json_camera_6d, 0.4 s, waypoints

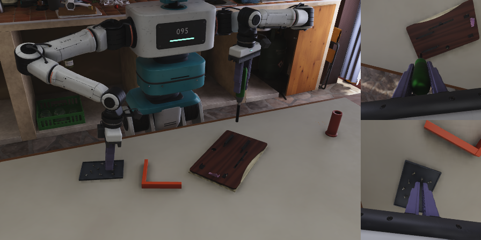R -247 157 1165, -16 87 48, 29 50 -81, 7. L 225 -120 1253, -2 86 51, -71 35 -61, 32. Base. Camera 774, 2 -85 -52
{"right": {"position": [-0.247, 0.157, 1.165], "rotation": [0.943, -0.011, 0.334, 0.294, 0.501, -0.814], "gripper": 0.007}, "left": {"position": [0.225, -0.120, 1.253], "rotation": [0.703, 0.377, -0.603, -0.711, 0.351, -0.609], "gripper": 0.032}, "base": [0.000, 0.000, 0.000]}

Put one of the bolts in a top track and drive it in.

{"right": {"position": [-0.247, 0.156, 1.165], "rotation": [0.943, -0.011, 0.334, 0.294, 0.501, -0.814], "gripper": 0.009}, "left": {"position": [0.214, -0.122, 1.257], "rotation": [0.703, 0.379, -0.601, -0.711, 0.351, -0.610], "gripper": 0.000}, "base": [0.000, 0.000, 0.001]}
